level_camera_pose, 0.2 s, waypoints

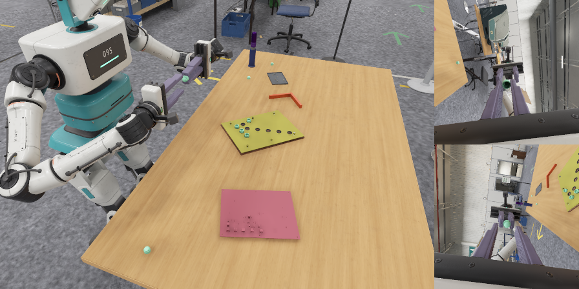R -122 425 801, 35 2 94, 0 100 -2, 40. L -101 426 857, -35 2 -94, 0 -100 -2, 18. Base. Camera 783, 0 64 76, 100 0 0
R469606450535502594500600498040 L475607464465502406500400498018 B500500500

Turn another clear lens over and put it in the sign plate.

R467612442534514593495599487040 L480612470465514407492401488000
